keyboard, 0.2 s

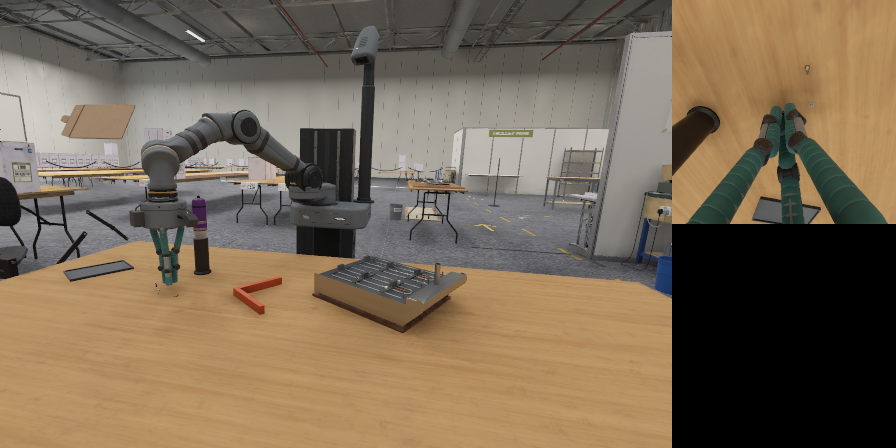R -414 301 767, 0 100 0, 32 0 -95, 6. Base. Camera 1086, 0 19 98, 100 -2 0

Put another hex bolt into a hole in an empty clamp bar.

> d14 r6 w3 x6
